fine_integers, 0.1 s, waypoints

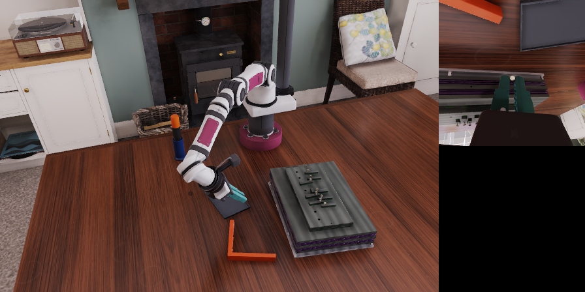R 395 -202 857, -22 58 -78, -97 -12 19, 6. Camera 1127 -416 1604, -79 17 -59, 25 97 -5
39458,-20231,85658,-19784,18666,8630,604

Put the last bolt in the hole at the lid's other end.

44270,-14601,90422,-24543,19929,6051,14
